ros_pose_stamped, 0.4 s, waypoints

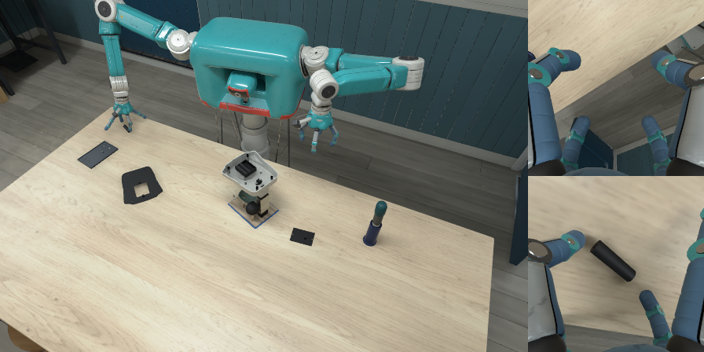R 160 -588 29, 14 -10 -99, -54 -84 0, 75, tips 0 -44 123, 92 0 112, 0 44 123, -96 0 108. L 327 334 298, -1 0 -100, 0 -100 0, 83, tips 0 48 123, 49 0 123, 0 -48 123, -49 0 123. Base. Camera 1209 426 1079, -64 -20 -74, -29 96 -1
right_pose: {position: {x: 0.1597, y: -0.5879, z: 0.0293}, orientation: {x: 0.955, y: -0.282, z: 0.082, w: 0.026}}
right_gripper: {position: 0.0753}
right_thumb: {thumb_x: 0.0000, thumb_y: -0.0443, thumb_z: 0.1235}
right_index: {index_x: 0.0922, index_y: 0.0000, index_z: 0.1120}
right_middle: {middle_x: 0.0000, middle_y: 0.0445, middle_z: 0.1227}
right_ring: {ring_x: -0.0961, ring_y: 0.0000, ring_z: 0.1085}
left_pose: {position: {x: 0.3266, y: 0.3336, z: 0.2983}, orientation: {x: -1.000, y: 0.000, z: 0.003, w: 0.002}}
left_gripper: {position: 0.0833}
left_thumb: {thumb_x: 0.0000, thumb_y: 0.0484, thumb_z: 0.1230}
left_index: {index_x: 0.0486, index_y: 0.0000, index_z: 0.1230}
left_middle: {middle_x: 0.0000, middle_y: -0.0483, middle_z: 0.1230}
left_ring: {ring_x: -0.0487, ring_y: 0.0000, ring_z: 0.1232}
base: {forward: 0.0000, left: 0.0000, turn_left: 0.000}

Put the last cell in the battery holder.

right_pose: {position: {x: 0.1597, y: -0.5876, z: 0.0156}, orientation: {x: 0.956, y: -0.281, z: 0.083, w: 0.024}}
right_gripper: {position: 0.0762}
right_thumb: {thumb_x: 0.0000, thumb_y: -0.0451, thumb_z: 0.1230}
right_index: {index_x: 0.0960, index_y: 0.0000, index_z: 0.1082}
right_middle: {middle_x: 0.0000, middle_y: 0.0448, middle_z: 0.1227}
right_ring: {ring_x: -0.0957, ring_y: 0.0000, ring_z: 0.1087}
left_pose: {position: {x: 0.3265, y: 0.3338, z: 0.2984}, orientation: {x: -1.000, y: 0.000, z: 0.003, w: 0.002}}
left_gripper: {position: 0.0837}
left_thumb: {thumb_x: 0.0000, thumb_y: 0.0491, thumb_z: 0.1229}
left_index: {index_x: 0.0483, index_y: 0.0000, index_z: 0.1227}
left_middle: {middle_x: 0.0000, middle_y: -0.0490, middle_z: 0.1229}
left_ring: {ring_x: -0.0490, ring_y: 0.0000, ring_z: 0.1232}
base: {forward: 0.0002, left: 0.0000, turn_left: 0.000}
